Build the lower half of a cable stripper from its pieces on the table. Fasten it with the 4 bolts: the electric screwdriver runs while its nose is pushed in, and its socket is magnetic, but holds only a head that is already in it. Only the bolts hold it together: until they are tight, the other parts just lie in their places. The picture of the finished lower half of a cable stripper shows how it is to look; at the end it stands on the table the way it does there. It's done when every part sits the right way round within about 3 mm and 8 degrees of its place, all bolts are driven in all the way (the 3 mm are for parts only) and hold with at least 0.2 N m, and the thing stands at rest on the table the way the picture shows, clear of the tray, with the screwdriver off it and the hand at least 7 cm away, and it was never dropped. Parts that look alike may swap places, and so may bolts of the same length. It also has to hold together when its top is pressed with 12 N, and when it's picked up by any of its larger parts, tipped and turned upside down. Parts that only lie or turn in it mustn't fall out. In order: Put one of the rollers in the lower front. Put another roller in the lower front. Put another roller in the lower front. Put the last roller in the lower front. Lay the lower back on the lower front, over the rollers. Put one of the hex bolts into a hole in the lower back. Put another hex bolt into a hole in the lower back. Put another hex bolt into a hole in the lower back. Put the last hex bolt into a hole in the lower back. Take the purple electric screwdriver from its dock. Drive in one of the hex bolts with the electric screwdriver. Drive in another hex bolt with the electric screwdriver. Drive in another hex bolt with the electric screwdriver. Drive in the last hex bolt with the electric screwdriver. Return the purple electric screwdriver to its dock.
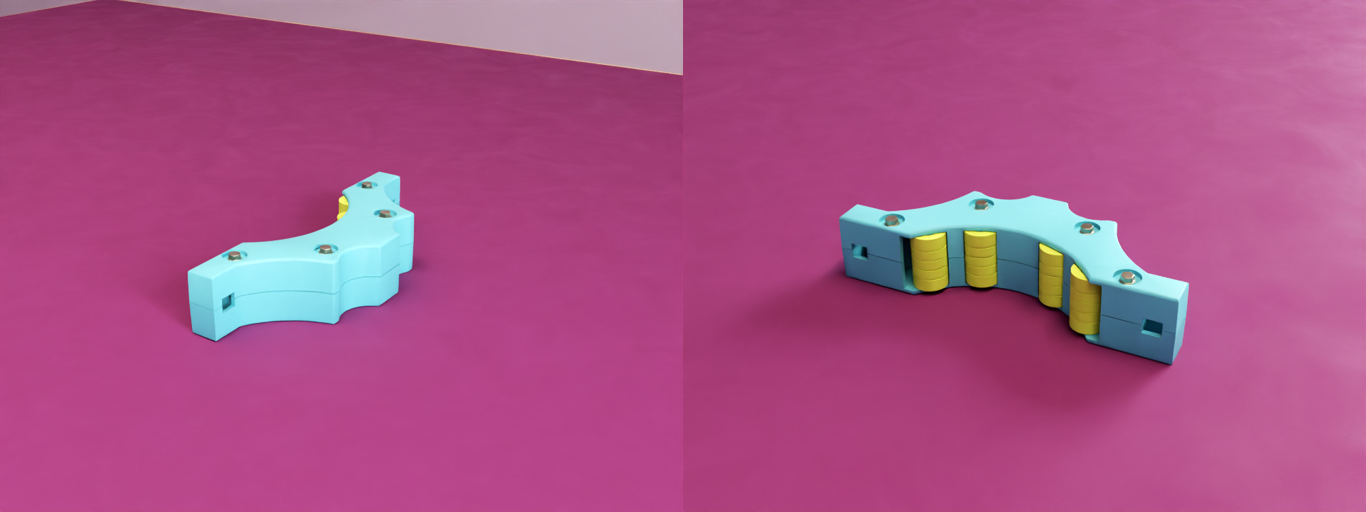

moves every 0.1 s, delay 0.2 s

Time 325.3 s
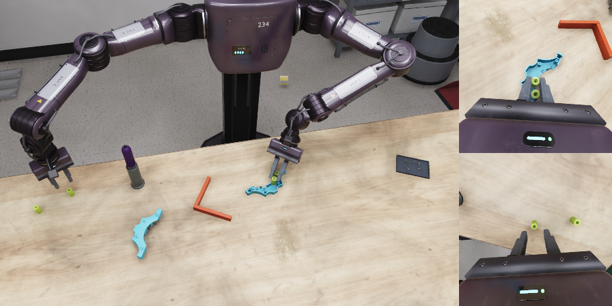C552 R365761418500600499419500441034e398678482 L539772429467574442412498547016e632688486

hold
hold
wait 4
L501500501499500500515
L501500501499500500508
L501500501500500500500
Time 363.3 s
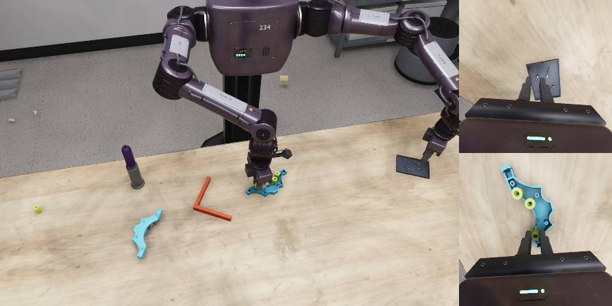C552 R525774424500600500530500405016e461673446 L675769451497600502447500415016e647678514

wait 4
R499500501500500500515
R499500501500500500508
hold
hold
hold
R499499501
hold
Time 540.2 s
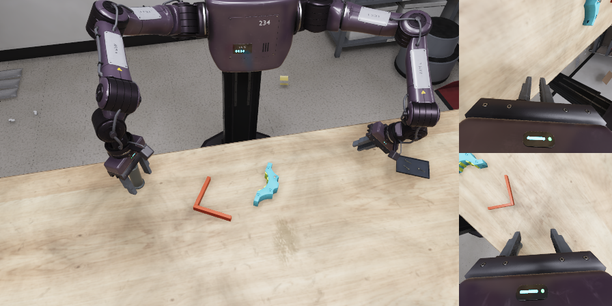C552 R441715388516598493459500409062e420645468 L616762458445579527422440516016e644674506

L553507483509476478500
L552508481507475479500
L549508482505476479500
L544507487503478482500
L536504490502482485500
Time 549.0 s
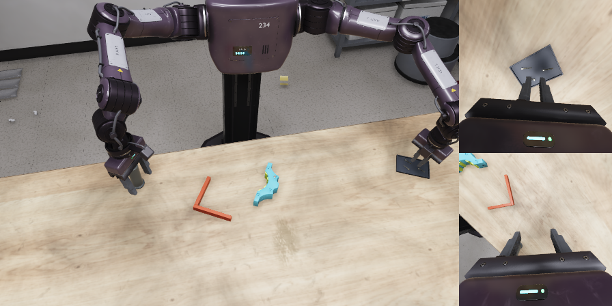C552 R441716388516598493459500409062e421646468 L666769445493599509569512429016e643677503

L502499500499465496500
L502500501499466497500
L503499501499466497500e501499503
L502499501499465497500
L501499501498465497500
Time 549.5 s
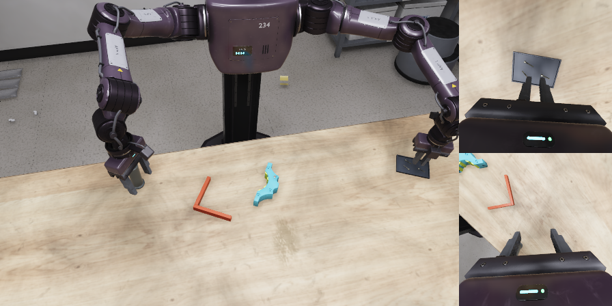C552 R441715388516598493459500409062e421646468 L667769445496600505599504486016e645679508

L501500503498466497500
L502499502498466497500
L502500501498466498500
L501500500498469499500
L501500500498473499500
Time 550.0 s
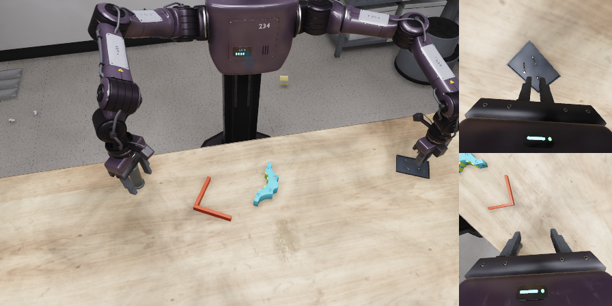C552 R441715388516598493459500409062e421646468 L669769446500600501587500550016e646680513

L501499501498479499500
L501499502498486499500
L501499501499493500500
L500499501500497500500
hold
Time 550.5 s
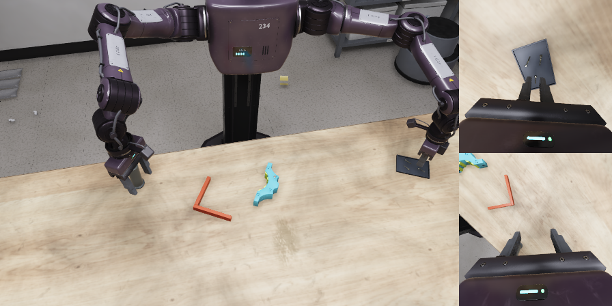C552 R441715388516598493459500409062e421646468 L670770446502600497560501580016e647681515

hold
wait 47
L499500501500500500495
L498502501
L498505501
L498508501500499499500
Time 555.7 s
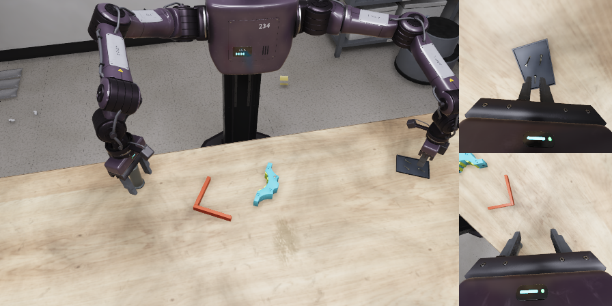C552 R441715388516598493459500409062e421646468 L670770446502600498559500581016e647681515

L499510501500498499500
L499510502
L500510501499499500500
L500508501
L500505501
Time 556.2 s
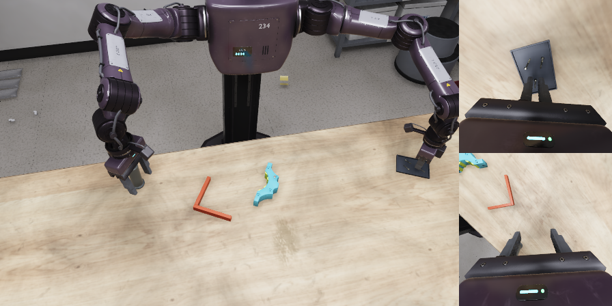C552 R441715388516598493459500409062e421646468 L670775446503600498558500582011e647682514

L499503500
L499502501
hold
L499500502500500500489
hold
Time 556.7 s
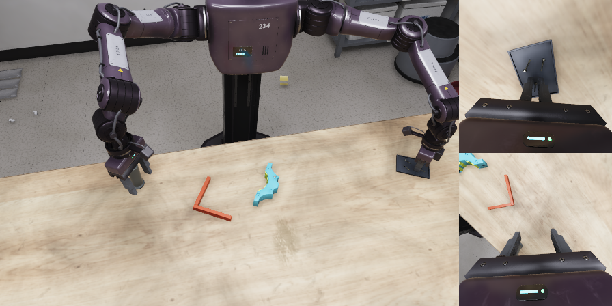C552 R441715388516598493459500409062e421646468 L670778446503600497557500582011e647683514

hold
hold
hold
L499500500
hold
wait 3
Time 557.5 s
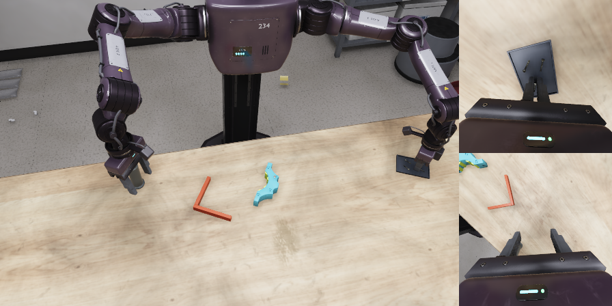C552 R441715388516598493459500409062e421646468 L670778446503600498557500582006e647683514

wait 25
L499497501e499496496
L499493501
L495488499500504501500
L489485499501509502500
L483484498502517503500
L478485497502524505500
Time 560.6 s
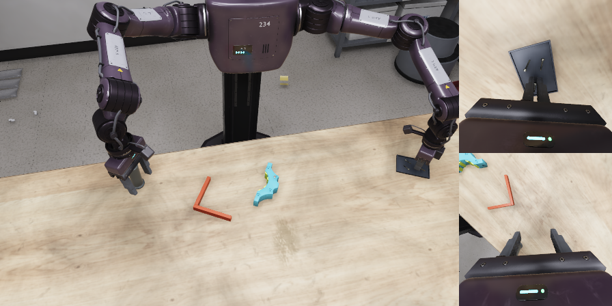C552 R441716388516598493459500409062e420645468 L669776446502600498559501581006e647682514

L474487496501529507500
L471489495501533508500
L470491493500535509500e494492482
L470492493499535509500
L471491494497535509500e493489483
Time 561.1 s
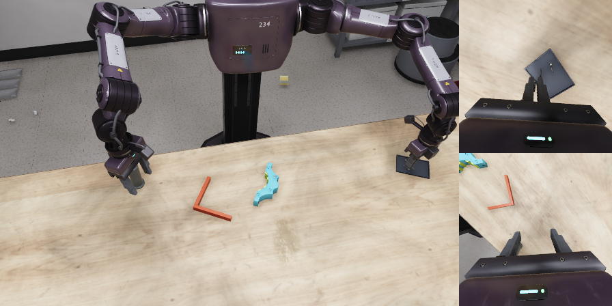C552 R441715388516598493459500409062e420645468 L657769443491600502589507545006e646680511

Re505500497 L469492496497534510500
L468492496496534510500e493493485
L468491496495534511500
L468488494493534512500e491487484
L469492495492533512500
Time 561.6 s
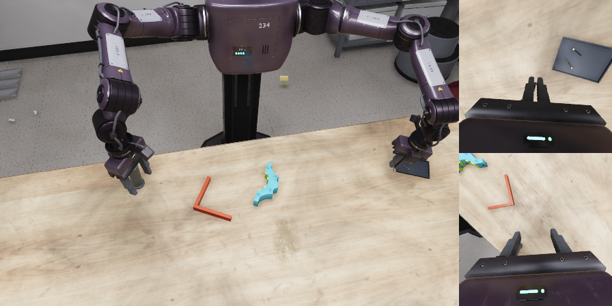C552 R441716388516598493459500409062e421646468 L641765440476597508595525480006e643676504

L469492495491533512500
L468493495490533512500
L468494496489532512500
L469495496489531513500
L470496496488531514500e490496484
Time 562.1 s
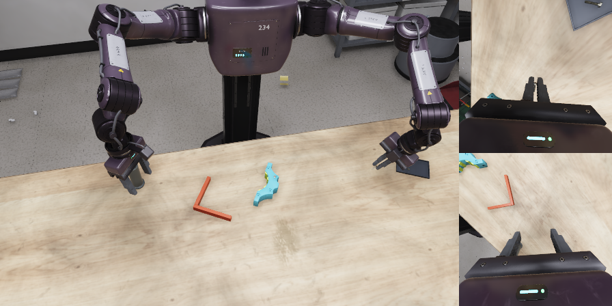C552 R441715388516598493459500409062e421646468 L624760436462591513556534424006e639672497

L470496495486530514500
L471495495485530514500
L472496496484529515500
L472496495483528515500
L472495494483528515500
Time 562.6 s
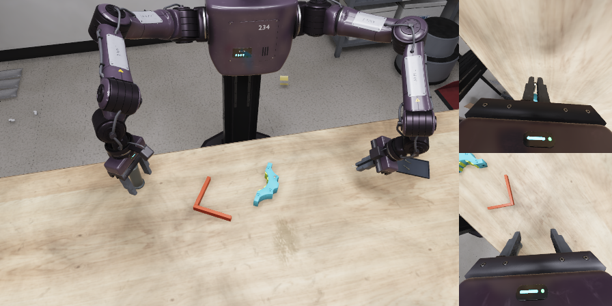C552 R441715388516598493459500409062e421646468 L607758432448584518495518402006e635670491

L471495494482527515500
L470496494481526516500
L470496495480525516500
L471496496479525516500
L471496497479524517500
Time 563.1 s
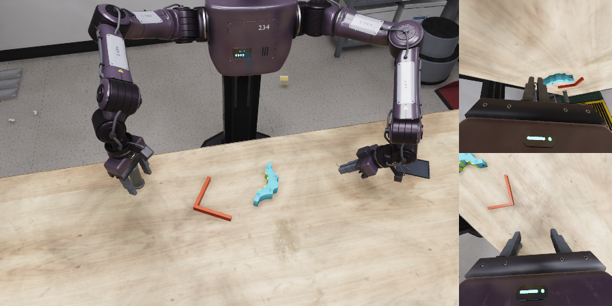C552 R441716388516598493459500409062e421646468 L591756428436573522446478419006e631670485

L470496497478523518500
L470496495477521518500
L469496495477521517500
L470497494476520517500
L470498494475519518500
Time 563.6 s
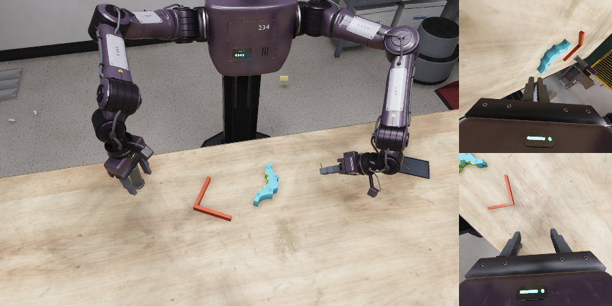C552 R441715388516598493459500409062e421646468 L575755425425561526434433467006e628672481

L471499495475518519500
L472500495474517519500
L472500495474516519500
L471500494473514519500
L471501494473513519500
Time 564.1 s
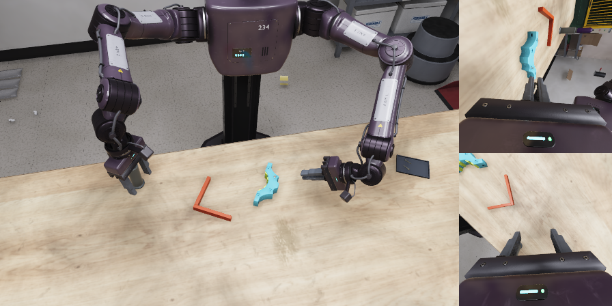C552 R441716388516598493459500409062e421646468 L558754421417547529459413527006e624678477

L472502495473513519500
L473502495472512519500
L473501495471510520500
L472501495471509520500
L471502495472509520500
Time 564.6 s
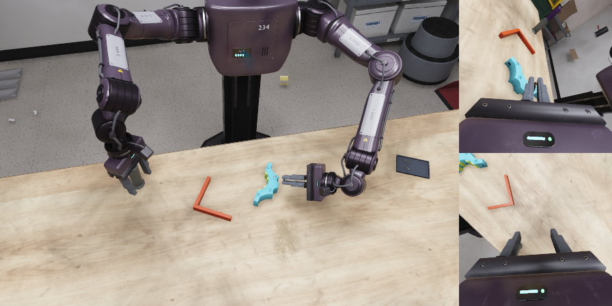C552 R441716388516598493459500409062e421646468 L543755417411533531502433574006e618688472

L473503495473507518500
L476505497475505517500
L482507498480504514500
L487510499487502509500
L493510499493501505500
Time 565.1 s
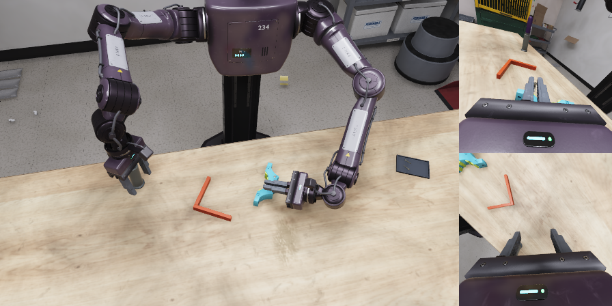C552 R441716388516598493459500409062e421646468 L528757414407517532530486594006e608701469

L497508501497500502500
L500504501
L501501502499500500500
hold
hold
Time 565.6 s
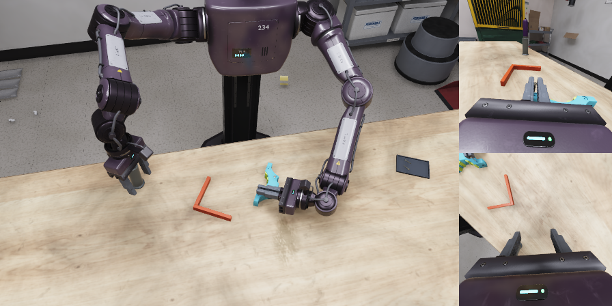C552 R441716388516598493459500409062e421646468 L524762413406513532533501595006e602707468

hold
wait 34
L500500501501500500500
L501501501502500500500
L501502501502500499500
L502502502502500499500
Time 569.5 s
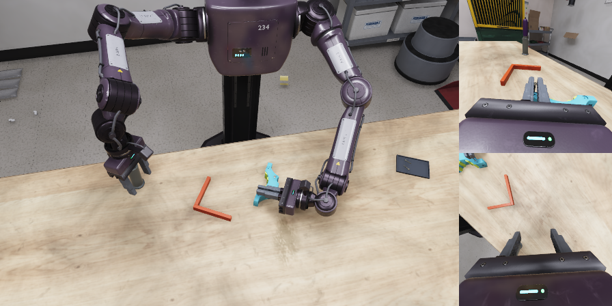C552 R441716388516598493459500409062e421646468 L524762413406513533533501594006e601708468

L502502503
L501502502
L501501501
L500501501
L499501502
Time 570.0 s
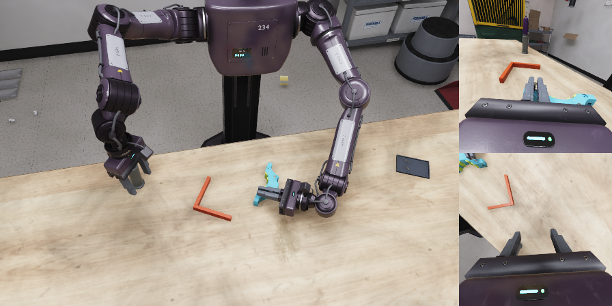C552 R441716388516598493459500409062e421646468 L524764413407513533533498594006e600709468

hold
L500501502
L501501501
hold
L502501502500500499500
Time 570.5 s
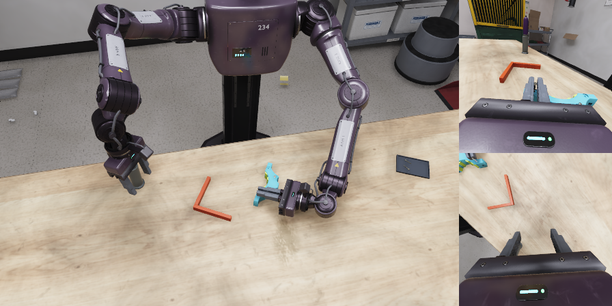C552 R441715388516598493459500409062e421646468 L524764413406513533533499594006e600710468

hold
L501501503
L500499502
L499499502
L500500501
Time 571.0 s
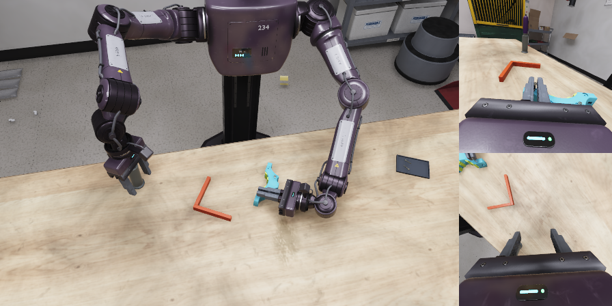C552 R441716388516598493459500409062e421646468 L524765413407513533533498594006e600709468

L500501501
L500502502
L501502502
L501502501
L500502501
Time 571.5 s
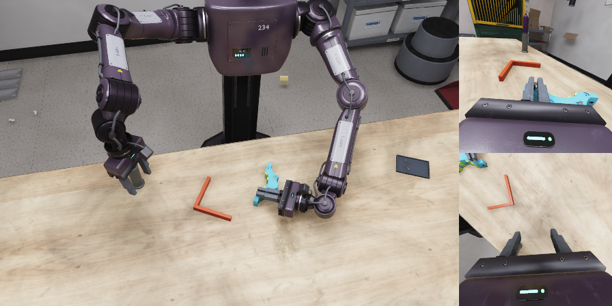C552 R441716388516598493459500409062e421646468 L524766413407514533533498594006e599710468

L500503501
L500503501
hold
hold
hold
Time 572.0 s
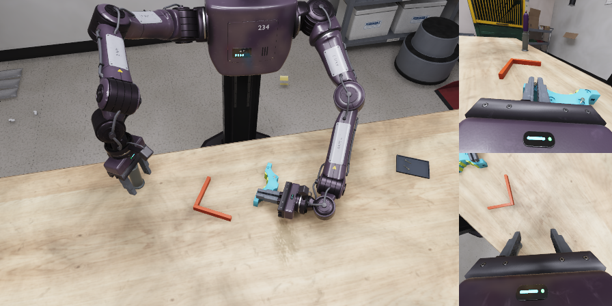C552 R441716388516598493459500409062e421646468 L524768413407513533533498594006e597712468

hold
hold
hold
hold
hold
hold
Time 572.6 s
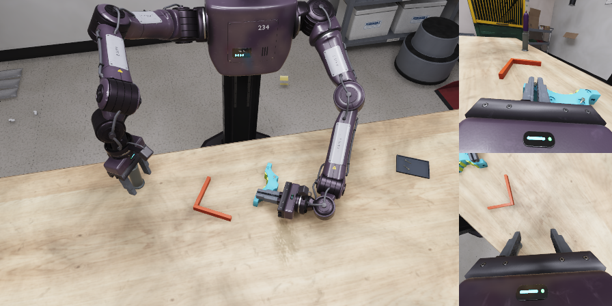C552 R441716388516598493459500409062e421646468 L524768413407514533533498594006e597712468

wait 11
L501499502500500500514
L501499502500500500510
hold
hold
hold
hold
hold
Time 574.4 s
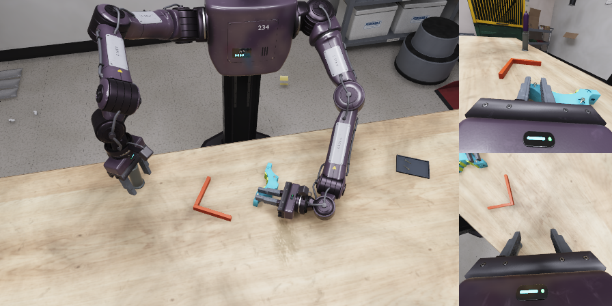C552 R441716388516598493459500409062e421646468 L524768413407514533533498594016e597712468

hold
hold
hold
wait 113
L501496502
L502492502
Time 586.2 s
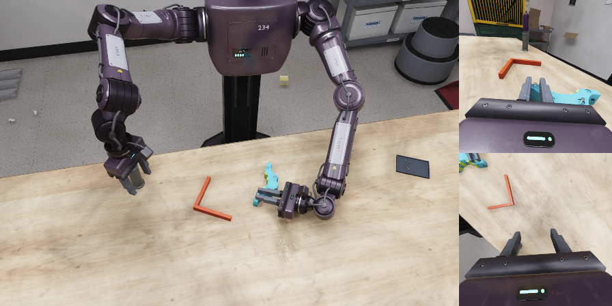C552 R441716388516598493459500409062e421646468 L524768413407514533533498594016e597712468

L507489505503499497500
L514487511506498493514
L523487519509497488500
L531490527513496484500
L537493531516495481500
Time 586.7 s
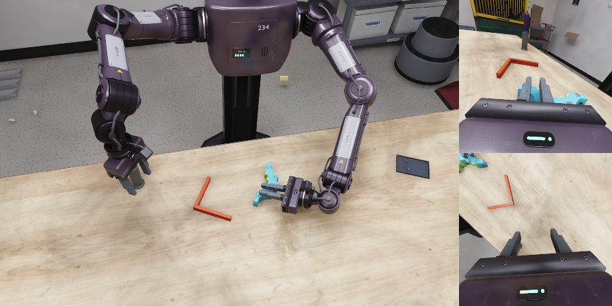C552 R441716388516598493459500409062e421646468 L528763416407518532531490595016e604706469

L541496532517493479500
L543497532517491478500
L544497532517490478500e527465524
L545497529517489478500e526476527
L547498526517488477500e522483527
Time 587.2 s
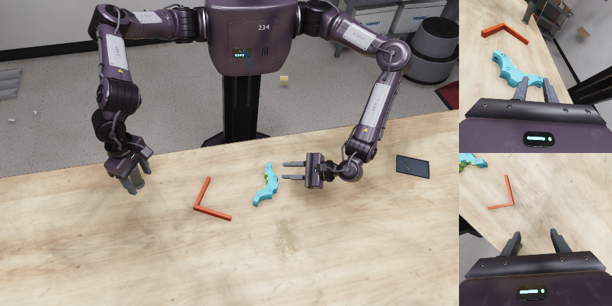C552 R441716388516598493459500409062e421646468 L548761432414542528506454588030e625680477

L548502522517486477500e518491525
L549503517516484477500e516496523
L551504514514482477500e514501522
L553505514514481478500e514505522
L556504514513480478500e512508523
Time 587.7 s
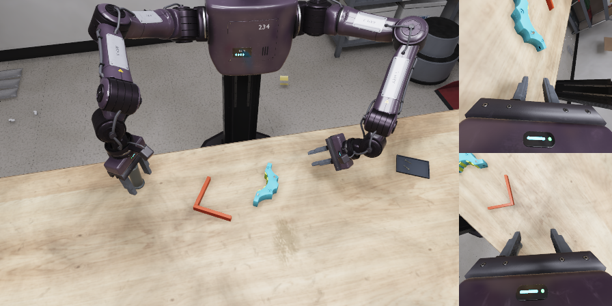C552 R441715388516598493459500409062e421646468 L574761444430567523461436566030e638671494

Re504500497 L558503514512478478500
L558502512510477479500e509501522
L557504511508477479500
L557505508507476480500
L557503502506476481500
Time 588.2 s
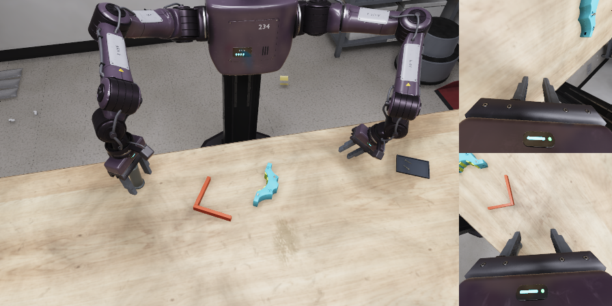C552 R441716388516598493459500409062e421646468 L604763452452586516418450526030e645673509

L557503497504475482500
L555504494503475483500
L555504493501475483500e500497498
Re502499497 L555504492500475483500
L550505493499476485500e499498496
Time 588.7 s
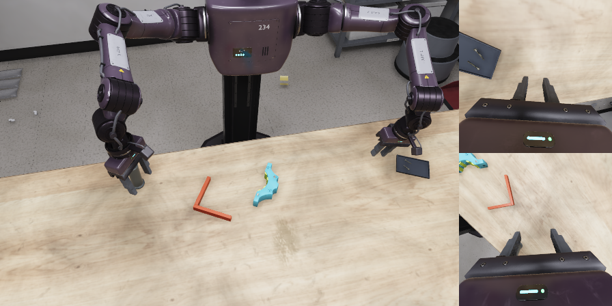C552 R441715388516598493459500409062e421646468 L635766452477597507404479481030e647675517

L543506494498479488500
L533503494497484491500
L523504497498490493500
L513501497499495496500
L504500499499498498500
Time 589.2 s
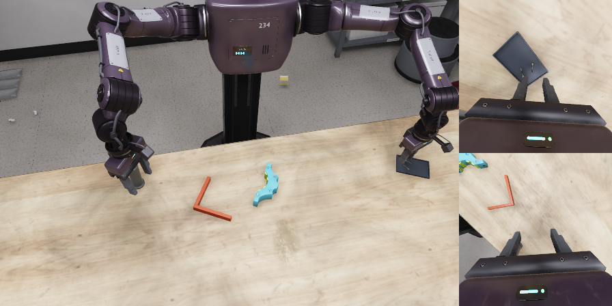C552 R441715388516598493459500409062e421645468 L658769449498600501416498446030e647675517

hold
hold
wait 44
L499500501500500500479
L499502500500501500500
L499506500500502500500
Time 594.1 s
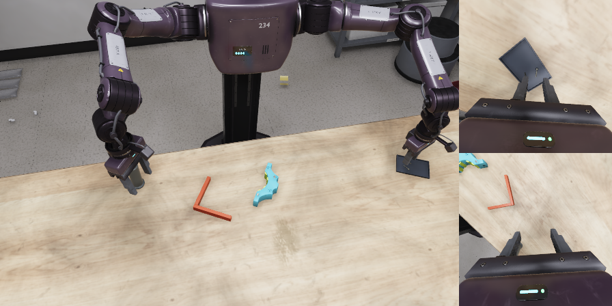C552 R441715388516598493459500409062e421645468 L660769448500600500417500444030e647675517

L499509500500503500500
L499511500500504500500
L499512501500504500500
L499512501
L499509501500501500500
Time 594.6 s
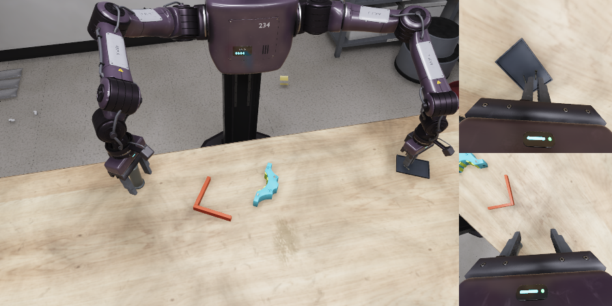C552 R441715388516598493459500409062e421645468 L660773448500600500415500448008e647676515

L499505500
L499503501
L499501500
hold
hold
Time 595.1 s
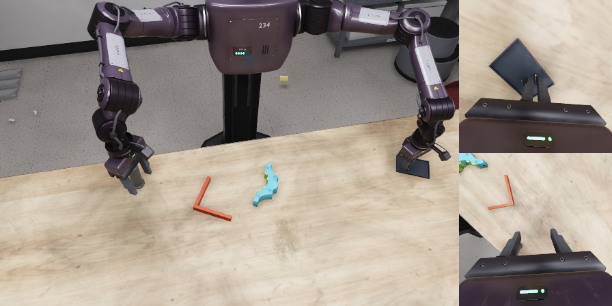C552 R441715388516598493459500409062e421645468 L660778447500600500414500449008e647677514

L499500501499500500492
hold
hold
hold
hold
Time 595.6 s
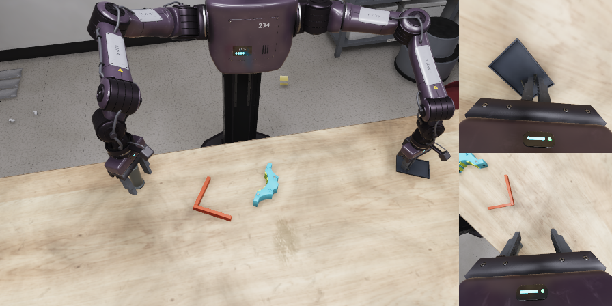C552 R441715388516598493459500409062e421645468 L660778447500600499414500449008e647677514

hold
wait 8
L499500502
L499500504
L498499506
L497499508
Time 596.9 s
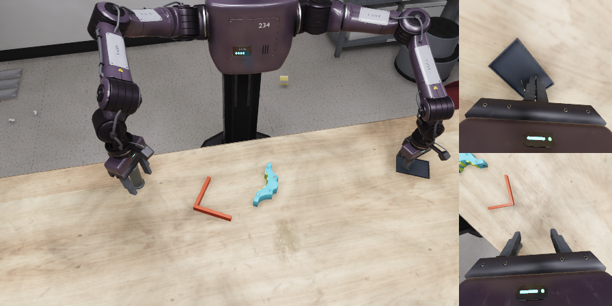C552 R441715388516598493459500409062e421645468 L660778447500600499414500450002e647677514

L497500507
L498500506
L498500505
L498500504
hold
